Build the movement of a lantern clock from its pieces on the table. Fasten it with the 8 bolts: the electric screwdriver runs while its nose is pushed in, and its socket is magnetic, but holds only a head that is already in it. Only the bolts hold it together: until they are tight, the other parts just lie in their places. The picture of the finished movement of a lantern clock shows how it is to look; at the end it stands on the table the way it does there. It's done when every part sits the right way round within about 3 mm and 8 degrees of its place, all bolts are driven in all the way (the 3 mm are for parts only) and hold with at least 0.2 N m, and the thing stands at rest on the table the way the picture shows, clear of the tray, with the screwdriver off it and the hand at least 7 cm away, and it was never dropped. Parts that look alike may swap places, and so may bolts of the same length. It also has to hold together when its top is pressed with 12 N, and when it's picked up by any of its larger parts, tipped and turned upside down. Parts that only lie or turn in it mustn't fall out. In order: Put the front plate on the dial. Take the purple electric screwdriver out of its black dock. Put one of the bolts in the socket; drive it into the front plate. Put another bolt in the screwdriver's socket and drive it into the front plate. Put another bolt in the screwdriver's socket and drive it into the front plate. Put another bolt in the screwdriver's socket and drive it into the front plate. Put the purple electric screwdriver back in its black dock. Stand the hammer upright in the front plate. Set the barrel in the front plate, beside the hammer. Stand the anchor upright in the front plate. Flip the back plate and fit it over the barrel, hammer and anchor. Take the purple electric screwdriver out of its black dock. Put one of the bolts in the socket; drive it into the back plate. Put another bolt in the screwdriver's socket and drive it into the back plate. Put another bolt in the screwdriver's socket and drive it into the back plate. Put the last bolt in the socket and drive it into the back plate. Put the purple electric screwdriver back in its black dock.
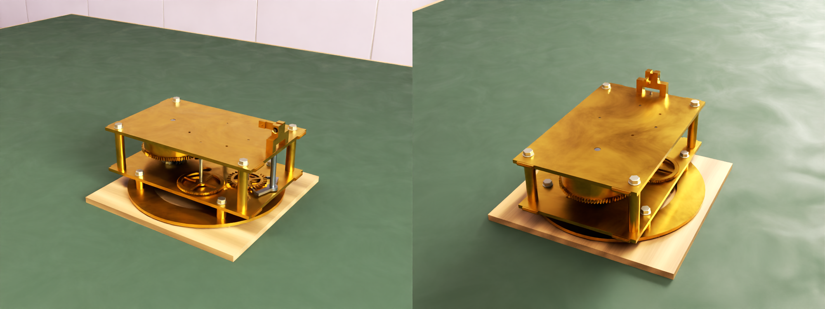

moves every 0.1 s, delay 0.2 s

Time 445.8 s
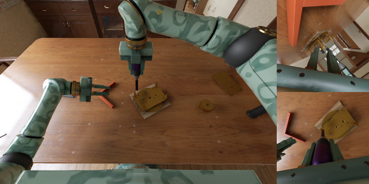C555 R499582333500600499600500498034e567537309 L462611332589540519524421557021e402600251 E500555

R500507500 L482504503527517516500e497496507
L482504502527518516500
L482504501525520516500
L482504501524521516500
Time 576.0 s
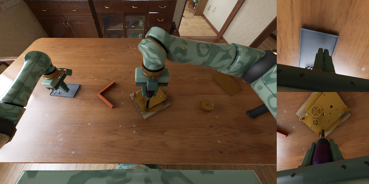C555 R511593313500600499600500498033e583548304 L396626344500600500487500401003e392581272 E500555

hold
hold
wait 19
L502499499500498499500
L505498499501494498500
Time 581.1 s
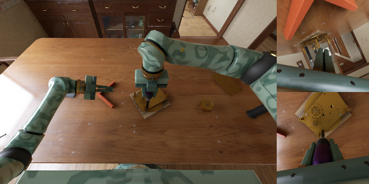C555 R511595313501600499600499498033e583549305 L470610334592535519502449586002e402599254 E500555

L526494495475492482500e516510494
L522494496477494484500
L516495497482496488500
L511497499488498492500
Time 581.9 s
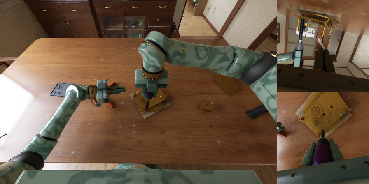C555 R511595313500600499600500498033e583549304 L484606331597512520480500598002e409604252 E500555

hold
hold
L500500500
hold
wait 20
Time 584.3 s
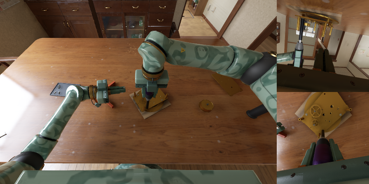C555 R511595313500600499600500498033e583549304 L484606331597512520480499598002e409604251 E500555

hold
hold
hold
hold
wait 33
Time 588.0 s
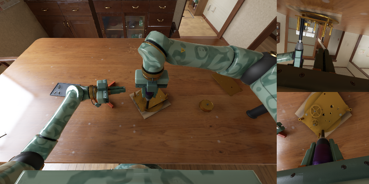C555 R511595313500600499600500498033e583549304 L484606331597512520480499598002e409604251 E500555

R500502500
R500501500
R500499500
R501496499
R501491499
R500483499
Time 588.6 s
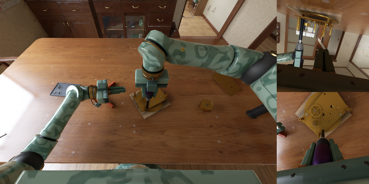C555 R511595313500600499600500498033e583548305 L484606331597512520480499598002e409604251 E500555

R499474499e497487503
R496470501
R492471504
R487475507
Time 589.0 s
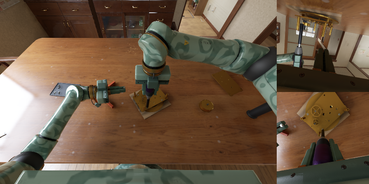C555 R511588313500600499600500498033e583545305 L484606331597512520480499598002e409604251 E500555

R482480510
R476483513
R472484516
R472484516
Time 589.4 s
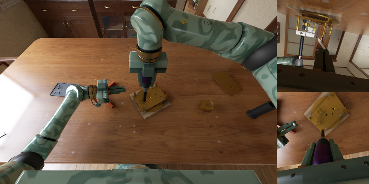C555 R505577317500600499600500498033e574536308 L484606331597512520480499598002e409604251 E500555

R472485515
R472485516e468490500
R473485515
R476487513
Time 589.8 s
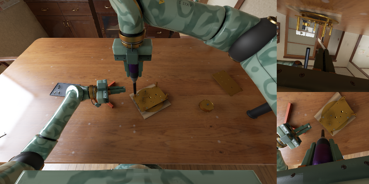C555 R493571324501600498600499498033e561530309 L484606331597512520480499598002e409604251 E500555

R481490509
R487493507
R493496504
hold
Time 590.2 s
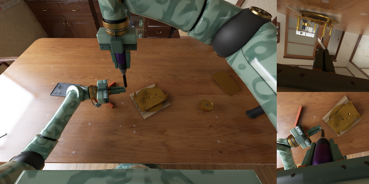C555 R484567329500600498600500498033e552527308 L484607331597512520480499598002e409604251 E500555

hold
R500499500
hold
hold
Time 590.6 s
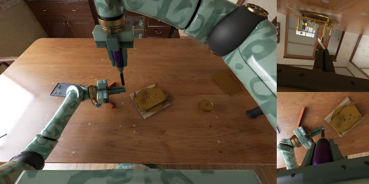C555 R482567330500600499600500498033e550526308 L484607331597512520480499598002e409604251 E500555

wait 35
R501499500
R501502500
R501506500
R501509500
R501510501
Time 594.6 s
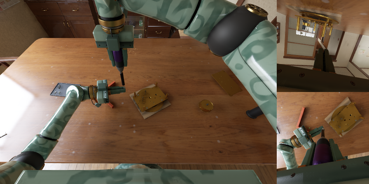C555 R482567330500600499600500498033e550527308 L484607331597512520480499598002e409604251 E500555

R501509500
R501507500
R501505499
R500504499
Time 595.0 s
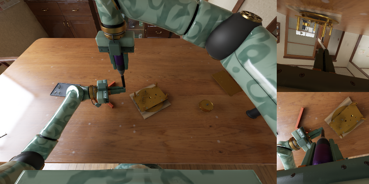C555 R483572331500600499600500498033e551529308 L484607331597512520480499598002e409604251 E500555

R500504499
R500505499
R500505499
R500505499
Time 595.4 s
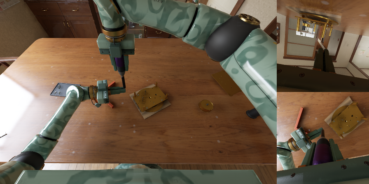C555 R483573331500600499600500498033e551531308 L484608331597513520480499598002e409604251 E500555

hold
R500504500
R499502499
hold
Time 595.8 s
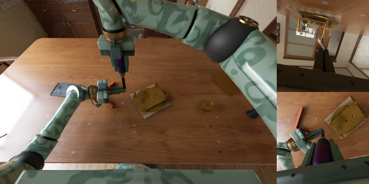C555 R483574331500600498600500498033e551531308 L484608331597513520480500598002e409604251 E500555

R500501499
R501500499
R500499499
R500499499
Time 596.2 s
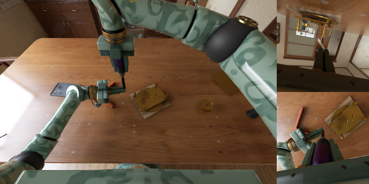C555 R483574331500600499600500498033e551531308 L484607331597513520480500598003e409604252 E500555

R500499499
R500499499
hold
hold
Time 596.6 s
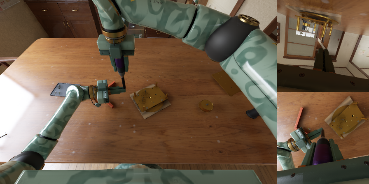C555 R483574330500600499600500498033e551531308 L484607331597512520480499598002e409604251 E500555

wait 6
R500499500
hold
hold
hold
hold
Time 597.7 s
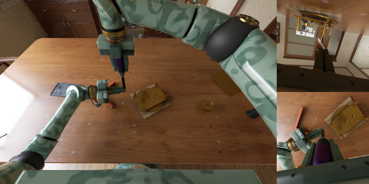C555 R483574331500600499600500498033e551531308 L484607331597512520480500598002e409604251 E500555

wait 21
L500499499500499500520
hold
hold
hold
L499500499
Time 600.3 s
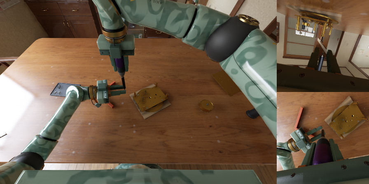C555 R483574331500600499600500498033e551531308 L484607331597512521479500598022e409604251 E500555

L496499498
R500497499 L490498497
R500495499 L484498497
R503493500 L480497496501501500500
R508491502 L476496495503501502500e486496495
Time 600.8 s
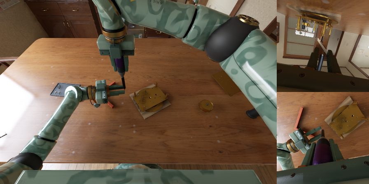C555 R483574331500600499600500498033e551530308 L481606331597512521479500598022e406603250 E500555

R516493505 L475493495506502507500
R524497507 L476491495510503513500
R530501510e525505501 L476490496514505518500
R534505512 L475489495518507522500
